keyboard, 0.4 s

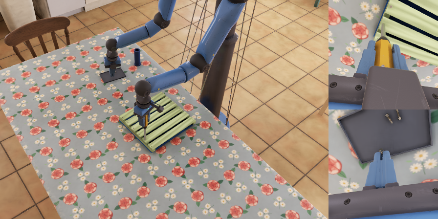R -292 1366 1546, -9 100 1, 94 9 33, 2. L -67 1229 1045, 1 100 0, 60 0 80, 29. Base. Camera 1414, 2 74 68, 100 -2 0

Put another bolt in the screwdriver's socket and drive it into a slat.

R> d23 r8 s33 i8 q19 j19 x2 L> f1 x28
